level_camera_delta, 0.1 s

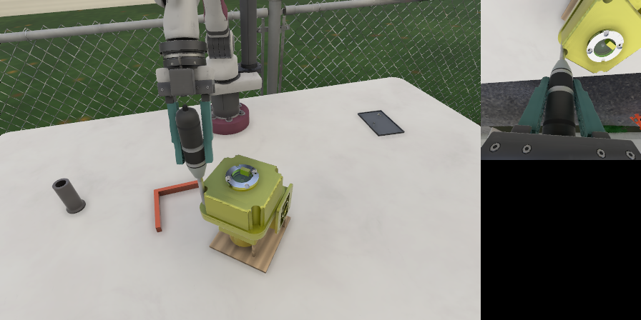R -86 282 340, 2 90 -43, 100 -2 1, 36. Camera 561, -2 65 76, 100 4 0

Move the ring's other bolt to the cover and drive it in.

R500497500500500500464
